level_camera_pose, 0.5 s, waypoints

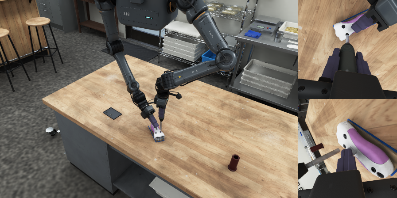R 64 1015 1102, 53 57 -63, -37 82 44, 0. L 93 889 1070, 0 100 0, 28 0 96, 32. Base. Camera 1077, 1 59 81, 100 -2 0
R516754526553557437463582544000 L523722518500600500528500596032 B500500500

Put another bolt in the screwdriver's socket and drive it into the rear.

R515749527553557437463582544000 L524714517500600500528500596022
